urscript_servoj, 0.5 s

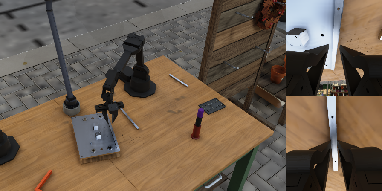R joints -60 7 125 0 48 -104, 222 -748 775, 0 -1 -100, -70 72 -1, 11. L joints 65 16 96 -12 57 49, 290 72 848, 25 -10 -96, 37 93 0, 23. Camera 1455 -764 2194, -58 52 -63, 63 77 7
servoj([-1.0417, 0.1262, 2.1733, -0.0021, 0.8351, -1.8100]) # right
rq_move(214) # right
servoj([1.1265, 0.2846, 1.6793, -0.2158, 0.9913, 0.8517]) # left
rq_move(167) # left

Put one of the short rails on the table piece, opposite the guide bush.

servoj([-1.0212, 0.0715, 2.1732, -0.0022, 0.8999, -1.7401]) # right
rq_move(253) # right
servoj([1.1145, 0.2506, 1.6864, -0.1720, 1.0367, 0.8173]) # left
